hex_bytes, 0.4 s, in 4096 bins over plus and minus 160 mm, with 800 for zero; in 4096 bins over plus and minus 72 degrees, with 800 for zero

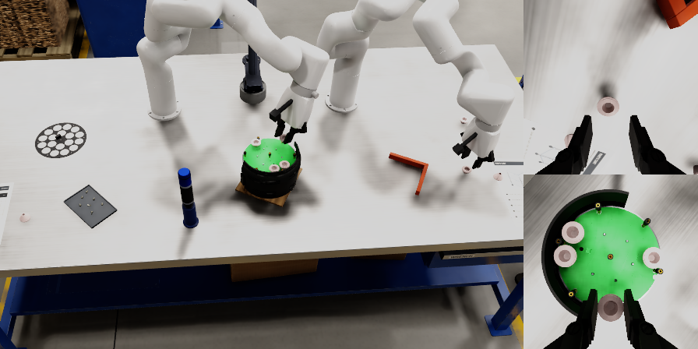R 92 1170 1191, -30 92 -24, -70 -4 72, 31. L 709 1269 1190, 0 100 0, -48 0 88, 44. Camera 1337, 1 75 66, 100 -2 0

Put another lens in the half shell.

7CC7F1878800800800D5A80080080080080080081A
